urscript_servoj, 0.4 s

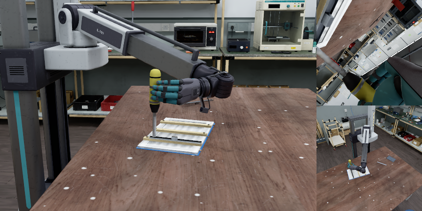R joints 36 74 293 -84 -111 14, 439 -533 919, -100 9 4, -9 -100 -5, 28, tips 15 22 122, 21 65 123, 3 65 123, -12 65 120, -27 61 108. Torso joints 645. Base. Camera 533 -1573 1165, -8 96 -26, 100 8 0
servoj([0.6331, 1.2928, 0.293, -1.4631, -1.9366, 0.2389])
rq_move(178)
set_thumb([0.015, 0.022, 0.122])
set_index([0.021, 0.065, 0.123])
set_middle([0.003, 0.065, 0.123])
set_ring([-0.012, 0.065, 0.120])
set_little([-0.027, 0.061, 0.108])
set_torso([0.645])
set_base([0.000, 0.000, 0.0000])

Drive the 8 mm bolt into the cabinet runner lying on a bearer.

servoj([0.6328, 1.2960, 0.292, -1.4644, -1.9373, 0.2351])
rq_move(218)
set_thumb([0.015, 0.049, 0.113])
set_index([0.020, 0.051, 0.120])
set_middle([0.004, 0.056, 0.119])
set_ring([-0.012, 0.061, 0.119])
set_little([-0.028, 0.060, 0.108])
